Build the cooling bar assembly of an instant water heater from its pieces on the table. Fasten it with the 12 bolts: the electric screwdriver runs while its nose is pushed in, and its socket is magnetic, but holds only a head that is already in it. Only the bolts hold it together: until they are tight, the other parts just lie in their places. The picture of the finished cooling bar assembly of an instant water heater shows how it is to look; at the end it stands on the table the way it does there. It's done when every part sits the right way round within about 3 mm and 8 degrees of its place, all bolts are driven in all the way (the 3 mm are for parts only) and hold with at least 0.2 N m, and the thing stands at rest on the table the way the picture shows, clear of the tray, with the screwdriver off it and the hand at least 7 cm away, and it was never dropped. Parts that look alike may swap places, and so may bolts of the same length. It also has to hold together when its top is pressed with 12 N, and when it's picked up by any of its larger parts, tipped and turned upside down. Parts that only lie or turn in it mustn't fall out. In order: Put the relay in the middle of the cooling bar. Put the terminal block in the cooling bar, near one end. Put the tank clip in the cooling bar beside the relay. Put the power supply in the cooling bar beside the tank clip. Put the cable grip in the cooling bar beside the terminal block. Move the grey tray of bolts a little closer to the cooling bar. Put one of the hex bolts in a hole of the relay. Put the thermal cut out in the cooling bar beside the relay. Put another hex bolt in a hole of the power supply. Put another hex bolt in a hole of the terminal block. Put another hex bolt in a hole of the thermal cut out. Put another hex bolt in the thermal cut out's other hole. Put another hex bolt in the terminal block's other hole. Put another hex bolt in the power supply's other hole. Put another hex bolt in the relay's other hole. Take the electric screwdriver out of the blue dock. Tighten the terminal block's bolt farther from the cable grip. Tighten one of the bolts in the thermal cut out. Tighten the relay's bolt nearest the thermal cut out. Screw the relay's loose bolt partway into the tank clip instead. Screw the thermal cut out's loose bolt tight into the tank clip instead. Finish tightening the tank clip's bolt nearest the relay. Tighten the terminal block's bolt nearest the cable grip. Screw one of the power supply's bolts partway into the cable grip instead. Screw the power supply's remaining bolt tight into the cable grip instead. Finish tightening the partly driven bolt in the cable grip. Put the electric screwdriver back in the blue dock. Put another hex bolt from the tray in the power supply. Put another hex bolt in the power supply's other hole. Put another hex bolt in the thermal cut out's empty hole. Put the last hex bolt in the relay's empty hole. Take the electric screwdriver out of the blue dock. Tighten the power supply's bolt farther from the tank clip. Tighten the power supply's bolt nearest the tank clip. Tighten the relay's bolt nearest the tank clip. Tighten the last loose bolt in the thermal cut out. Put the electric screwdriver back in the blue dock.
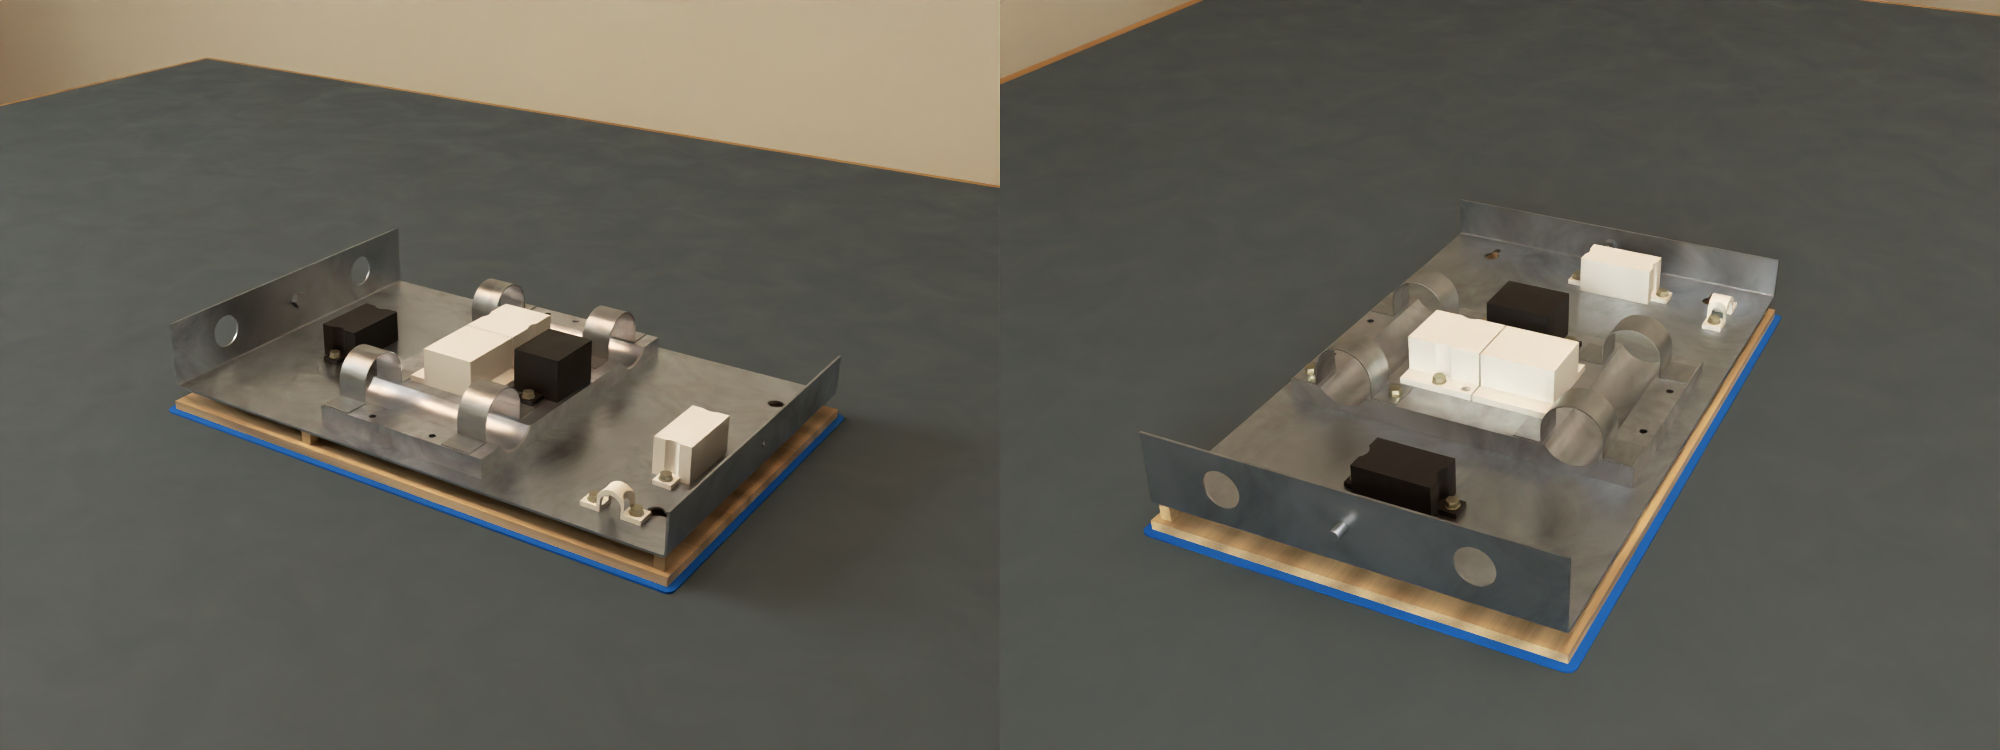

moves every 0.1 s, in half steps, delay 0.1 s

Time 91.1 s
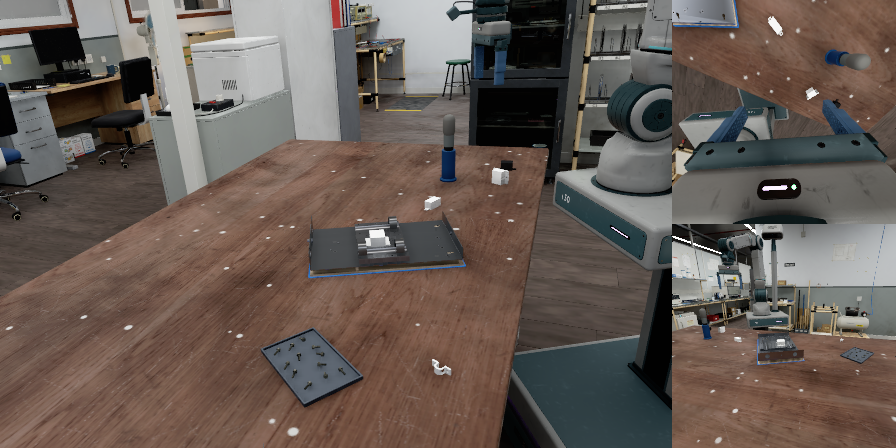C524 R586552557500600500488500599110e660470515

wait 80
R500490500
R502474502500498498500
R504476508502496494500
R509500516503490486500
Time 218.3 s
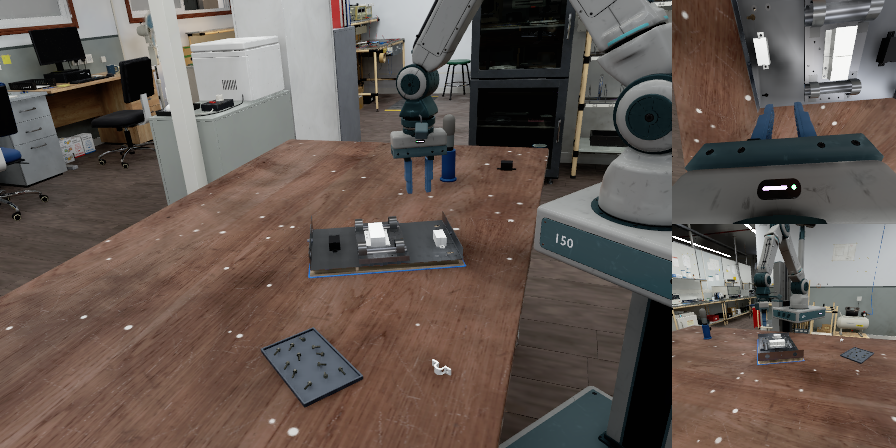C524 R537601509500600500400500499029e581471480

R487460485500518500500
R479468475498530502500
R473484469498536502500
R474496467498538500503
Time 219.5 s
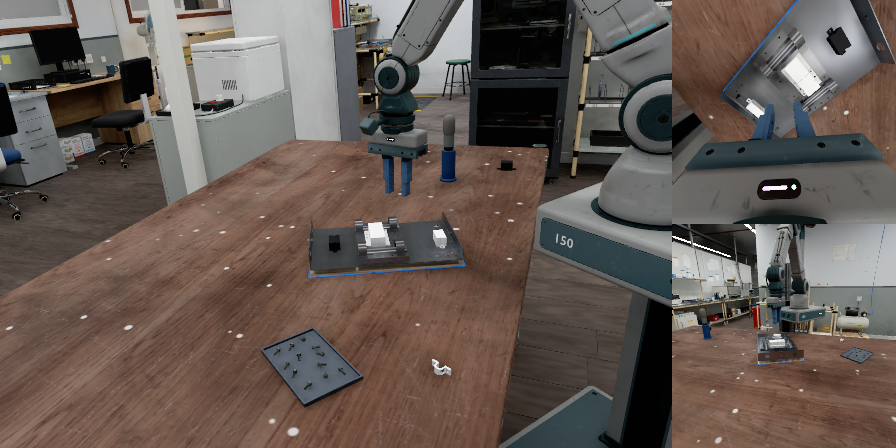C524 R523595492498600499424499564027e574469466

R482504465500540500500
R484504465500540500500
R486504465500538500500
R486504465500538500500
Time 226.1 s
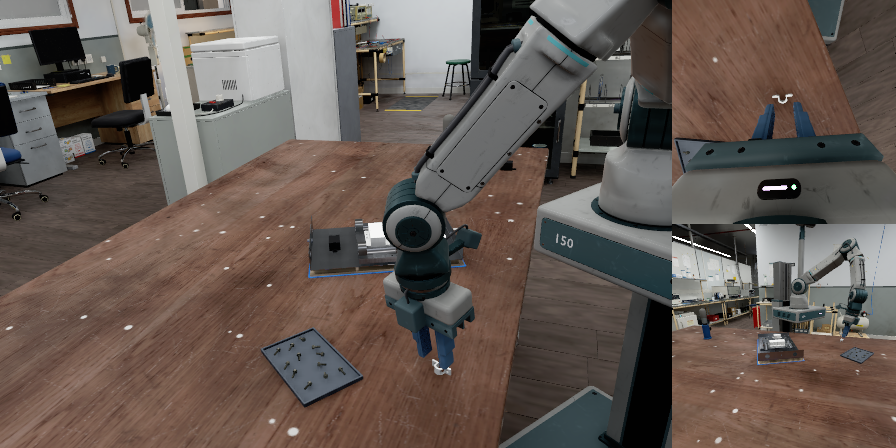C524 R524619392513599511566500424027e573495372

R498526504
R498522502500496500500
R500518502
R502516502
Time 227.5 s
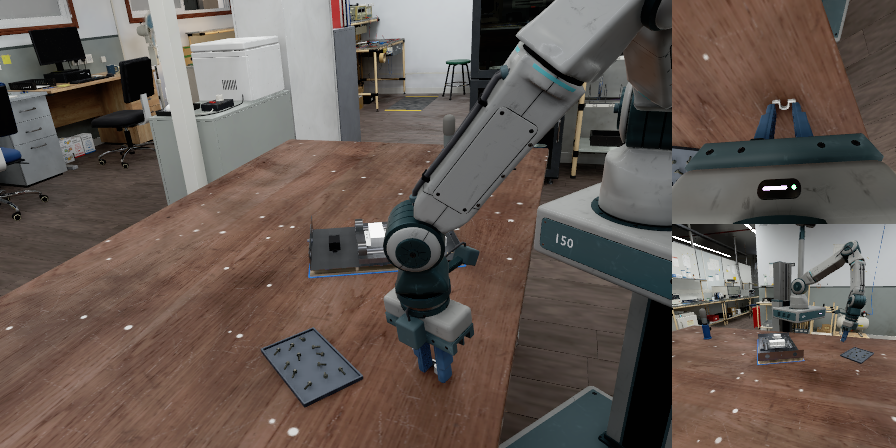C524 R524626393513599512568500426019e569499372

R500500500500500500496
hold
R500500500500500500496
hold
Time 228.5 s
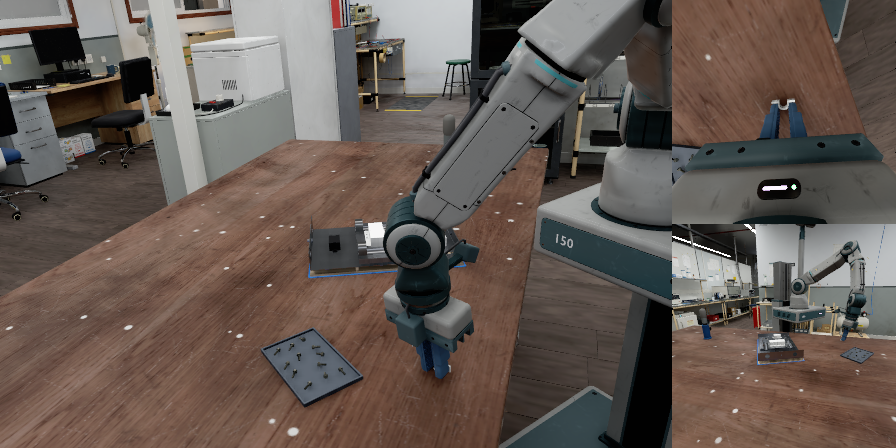C524 R524624393513598512568500426013e570498372

R500486502500500500497
R500494502500500500497
R500498500500500500497
R500500500500500500497
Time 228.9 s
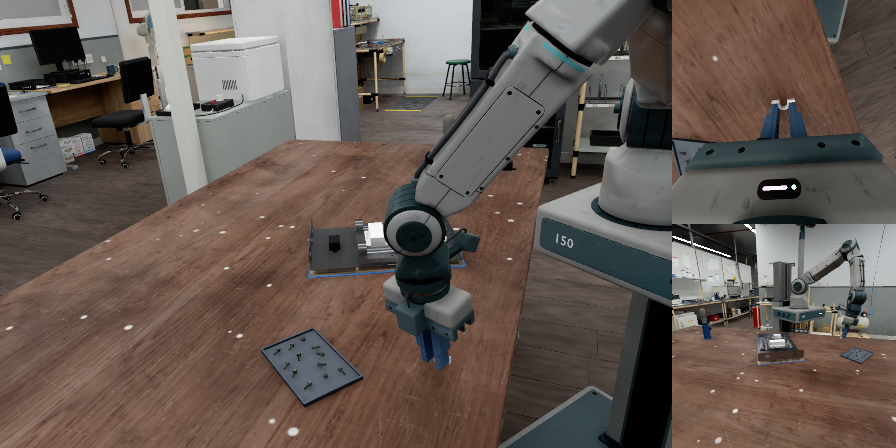C524 R524621393513599512568500426013e572496373

R500500500500500500497
R500500500500500500497
R500500500500500500506
hold
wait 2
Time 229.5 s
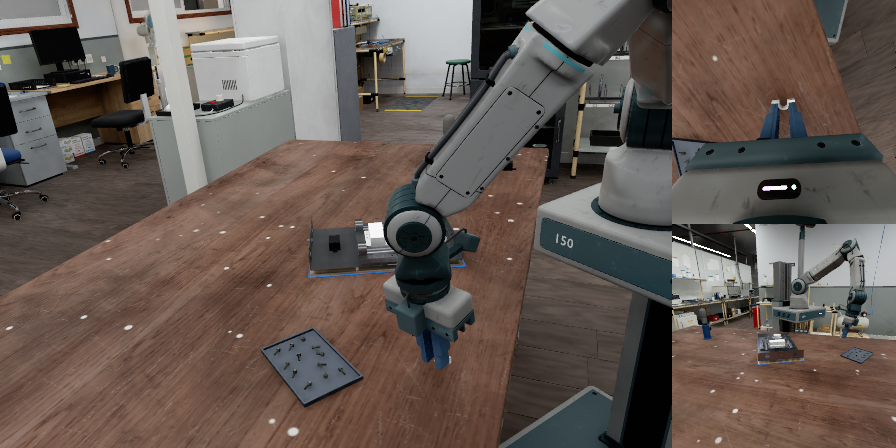C524 R524621393513599512568500426013e572496373

hold
R494498498498498502500
R482496491490492508500
R467494484483488513500
R459496480477484517500
R459498478475480519500
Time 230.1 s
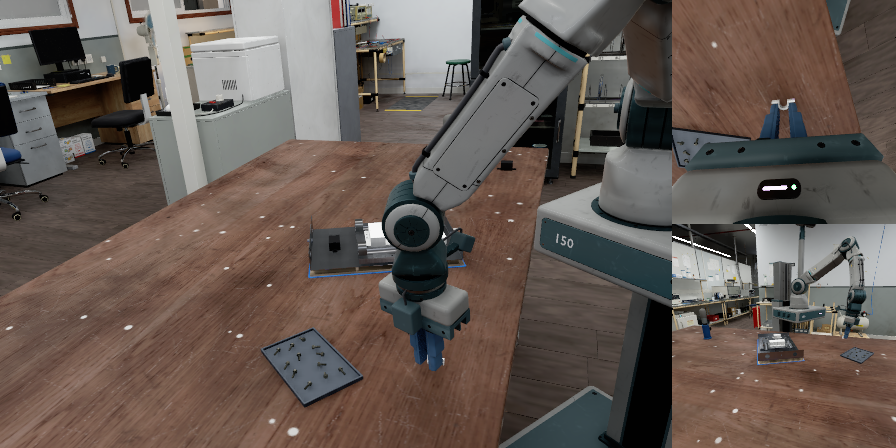C524 R521620391507600506571499430013e570493376

R465500482473478519500
R471498487471478517500
R480498493469480516500
R490496494469480514500e451482602
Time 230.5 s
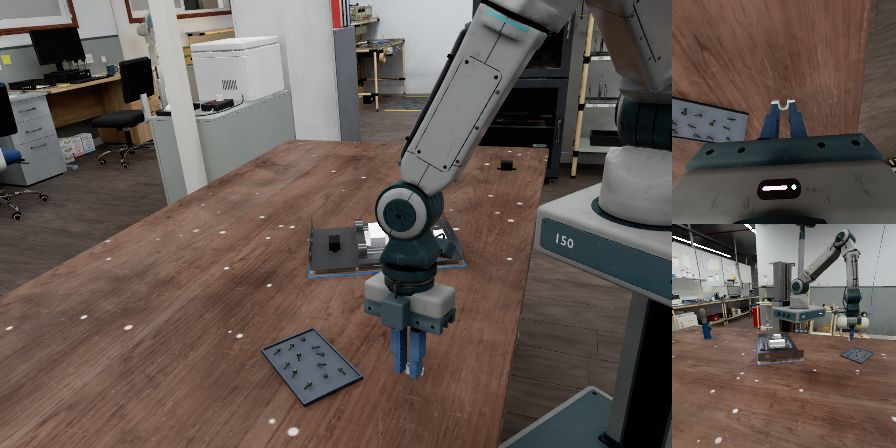C524 R513620387494599487581497442013e562487391

R496496496469480512500
R500496498469478512500
R502498500469478512500
R502500498469480512500
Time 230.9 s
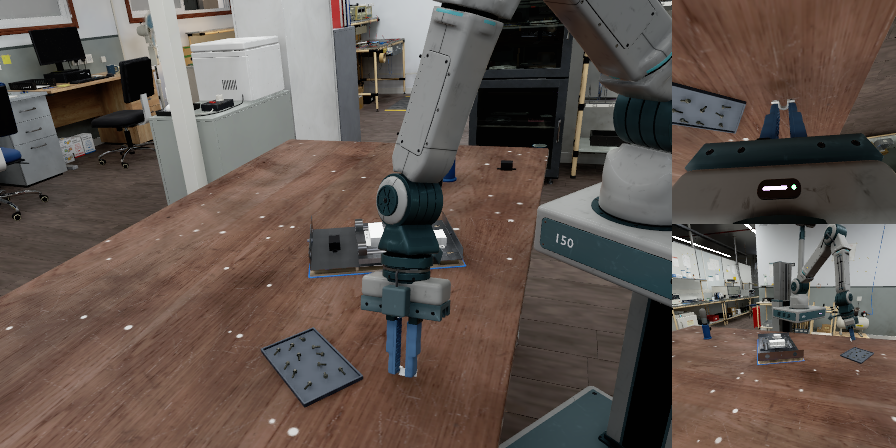C524 R512620386489593464590493456013e552484412

R502500498469482514500
R502498500469482516500
R506498504469482518500
R514500507469480516500
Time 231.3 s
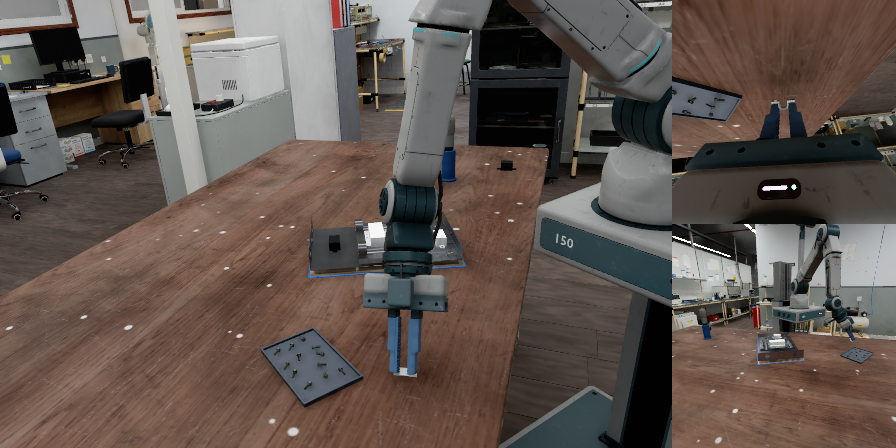C524 R512619386487581443595494470013e545488423

R527500511469480514500
R537498516469482512500
R551498522470484509500
R555502525476486505500
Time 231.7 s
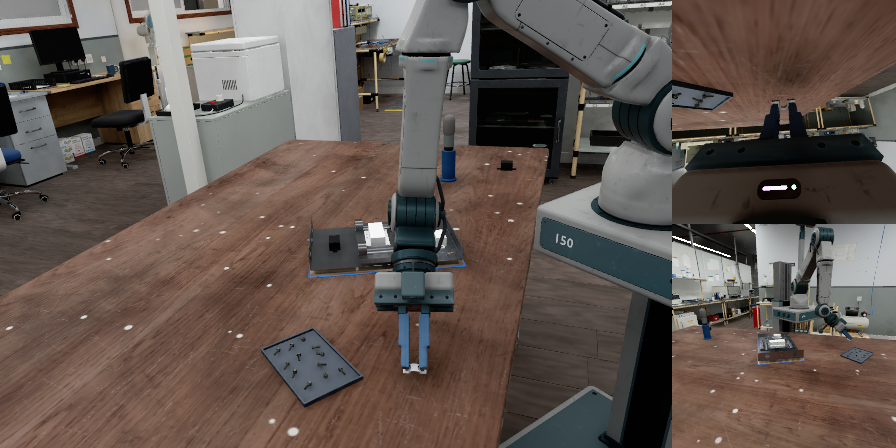C524 R517619388489564424599499484013e539495433

R541508520482490503500
R523512511490494500500
R510516504
R504516502
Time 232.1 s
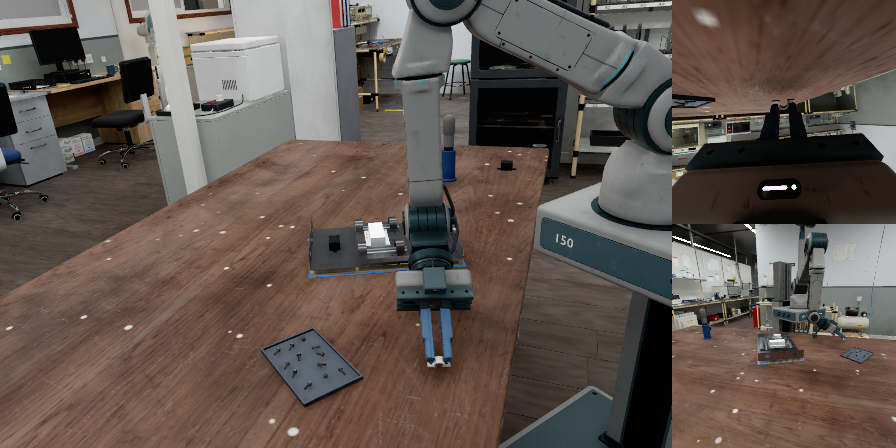C524 R526620392493553416600500492013e535501441

R500512500500500500500
R498508500
R500506500
R500506502
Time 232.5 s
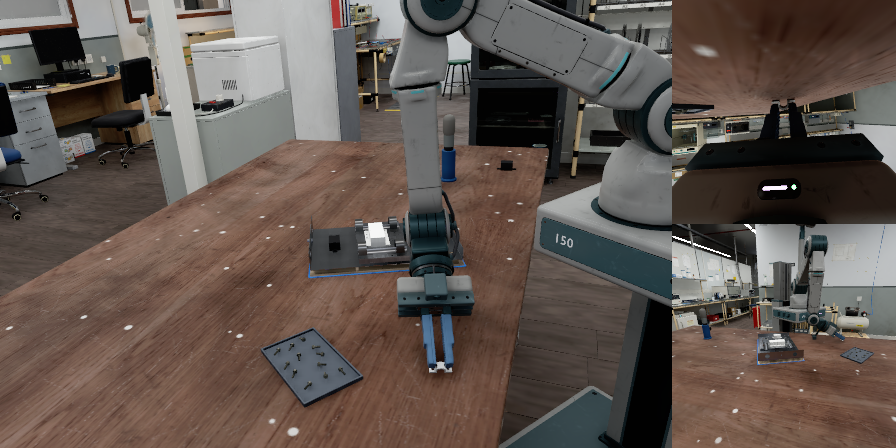C524 R526623393493553415600500492013e533504442

R500506502
R500506500
hold
hold
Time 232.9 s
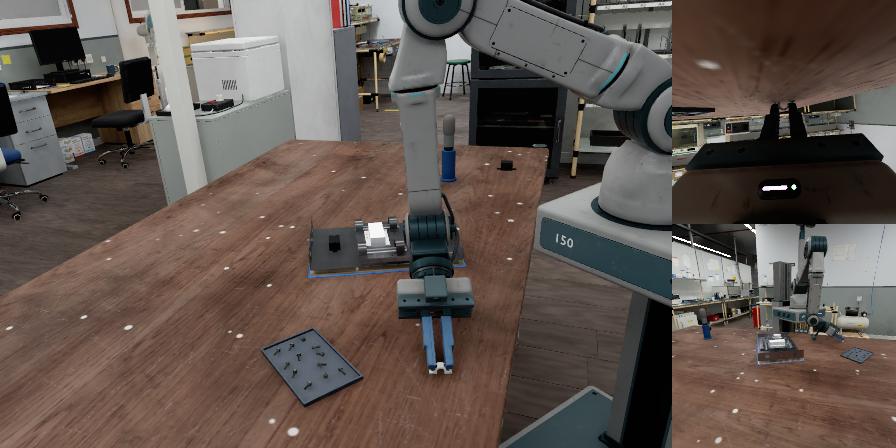C524 R526624393493553415600500492013e533505442

hold
hold
hold
hold
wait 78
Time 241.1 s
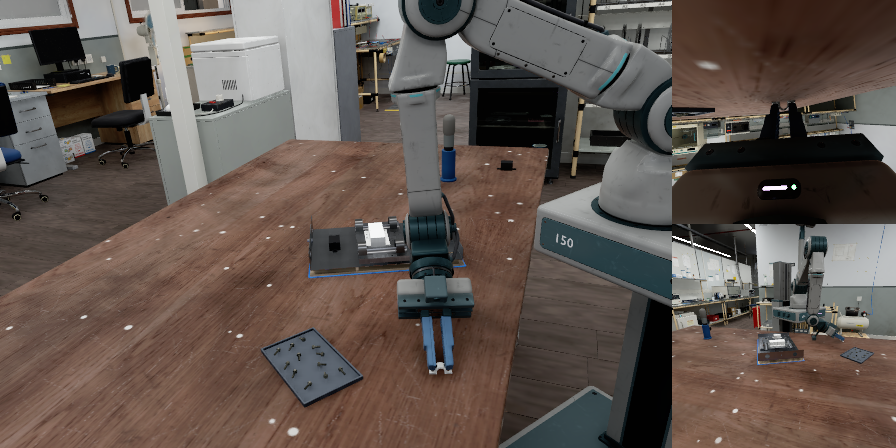C524 R526624393493553415600500492013e533505442

R500502498500500500515
R500502498500500500512
hold
hold
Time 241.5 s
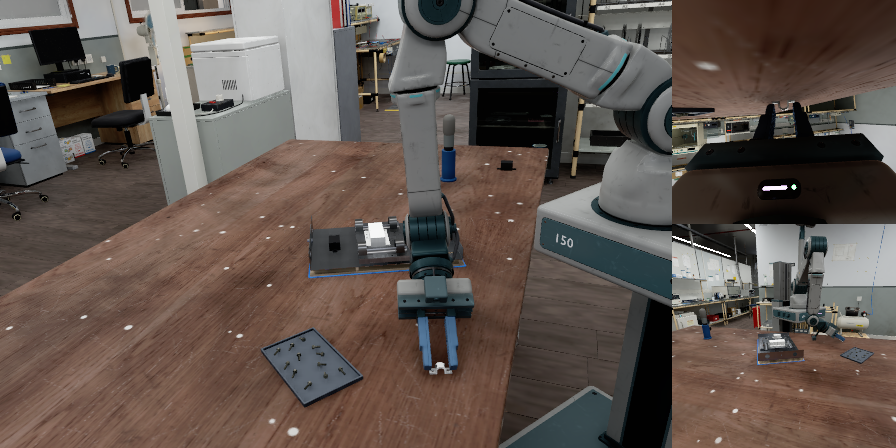C524 R526624393493552415600500492025e533505442

R500496502502498500500
R500482510504496500500
R501470518506492502500
R503468516514484503500
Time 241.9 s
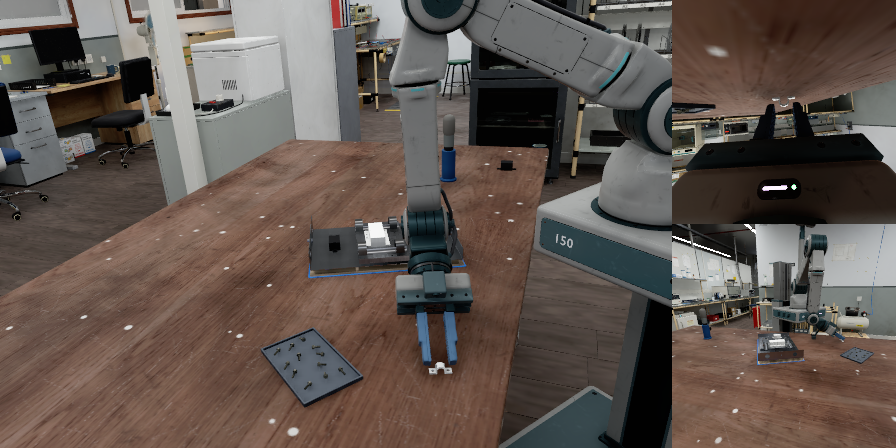C524 R526622394495554416600500494025e534503442

R502476510520474503500
R500486504522470503500
R498494500522468503503
R500496500522468507500
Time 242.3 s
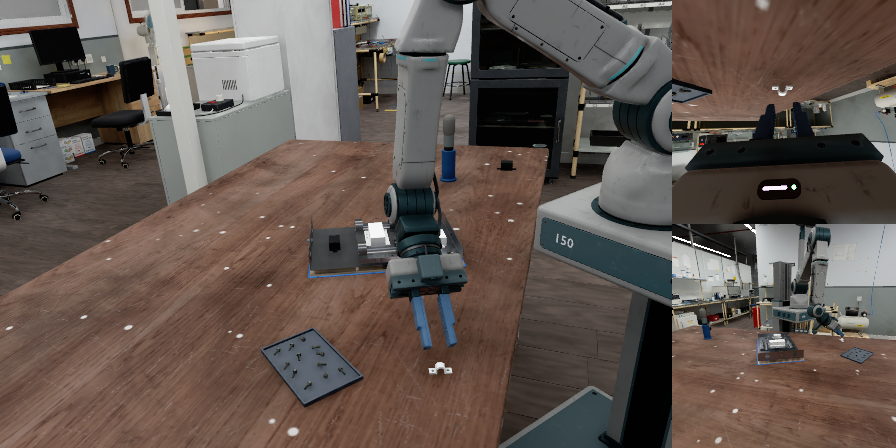C524 R526617396508565425599502513025e540494436

R502496498520468509496
R502496498519468511500
R500498498519468515500
R500498498519470517500
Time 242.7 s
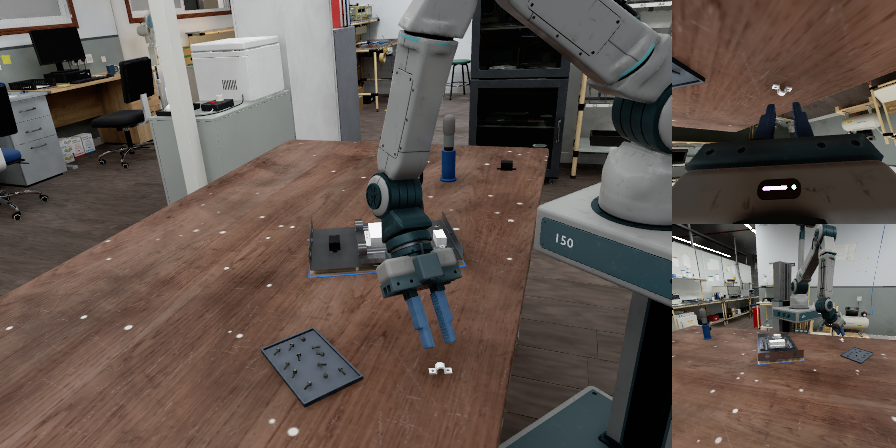C524 R526616396519576438593506536024e544489427

R500496498517472519500
R500496498517470519500
R500498498517470519500
R500496498517470517500
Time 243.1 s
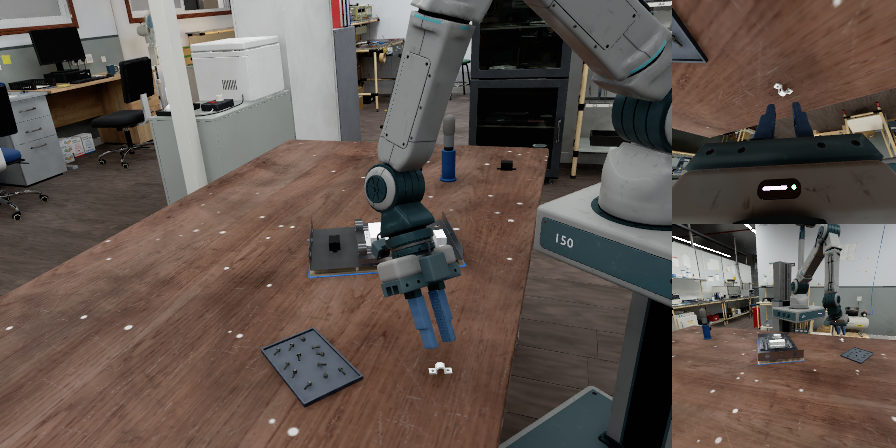C524 R526616396520586453581512557024e549485420

R500496500517470515500
R500496500519470515500
R500498498519468515500
R500498498519468513500
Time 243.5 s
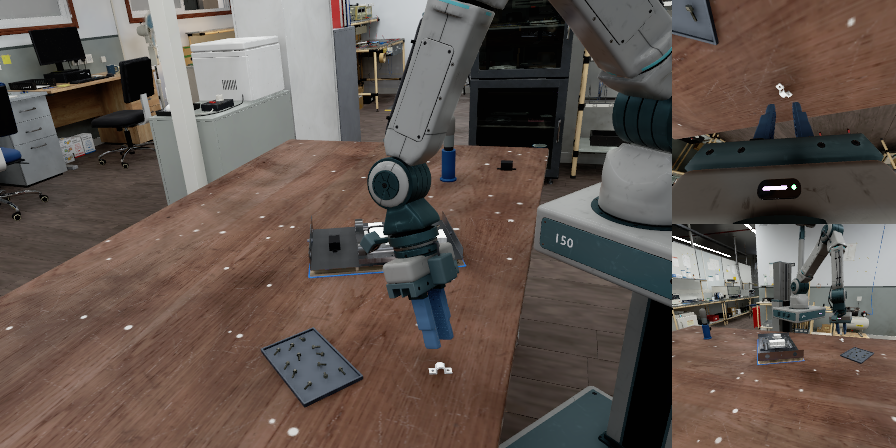C524 R526615395518593469565513575024e554482413

R500498498519468511500
R500496498518466509500
R500496498516466509500
R500498500517466511500
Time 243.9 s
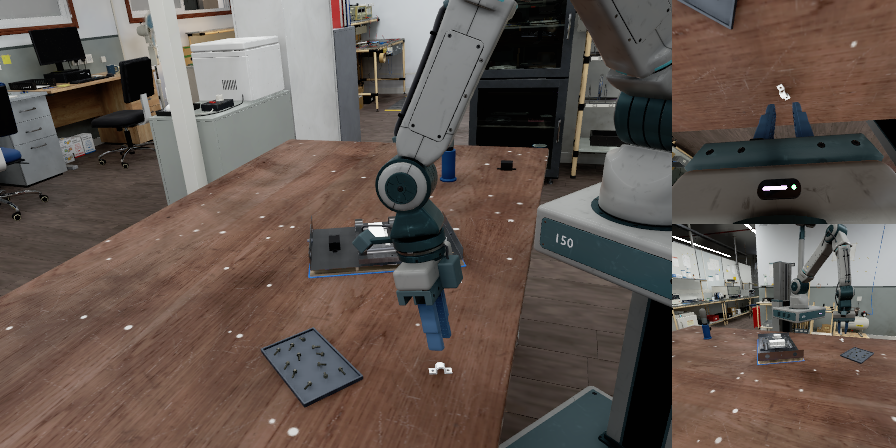C524 R526614395516598486543506590024e559480405

R500498500515466513500
R500498498511468516500
R500502498507470518500
R500512498505474516500
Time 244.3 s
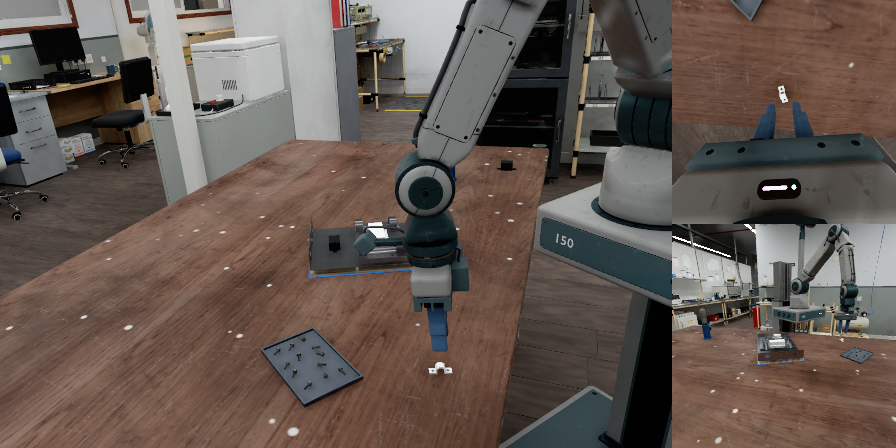C524 R526614395507600497520501598024e564479399

R502524498503480512500
R500528498
R500522500500498502500
R500512500
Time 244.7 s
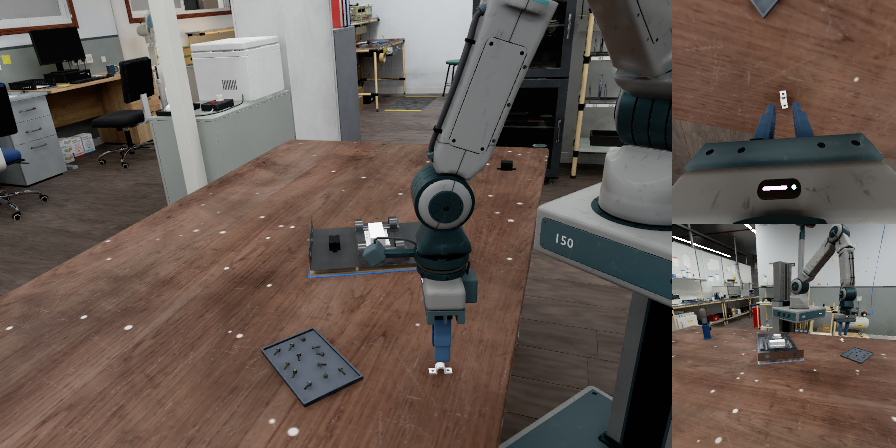C524 R526619394501600499508501600024e564480398

hold
hold
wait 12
R500504500500498500500
R500514500500496500500
